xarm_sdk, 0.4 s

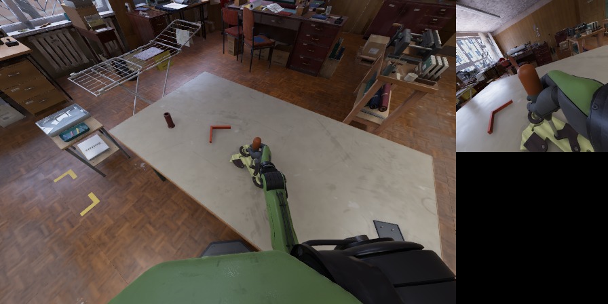R 541 -147 909, 66 54 -52, 67 -74 9, 1, tips 16 46 122, 24 63 124, 7 61 123, -10 44 57. Base. Head -5 54. Camera 122 -6 1481, 59 -5 -81, -9 -100 0
arm.set_servo_cartesian([541.2, -146.7, 909.2, 169.9, -58.1, 51.0])
arm.set_gripper_position(13)
arm.move_thumb(16.0, 45.7, 122.1)
arm.move_index(23.7, 62.9, 123.6)
arm.move_middle(6.6, 61.4, 123.2)
arm.move_ring(-10.3, 44.1, 56.7)
base.move(0.0, 0.0, 0.0)
head.move(-4.9, 53.9)

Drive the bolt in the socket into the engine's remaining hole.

arm.set_servo_cartesian([540.2, -145.6, 901.9, 171.1, -58.0, 49.9])
arm.set_gripper_position(0)
arm.move_thumb(12.1, 64.8, 113.1)
arm.move_index(22.7, 57.3, 122.3)
arm.move_middle(5.7, 52.0, 118.4)
arm.move_ring(-10.2, 43.4, 56.6)
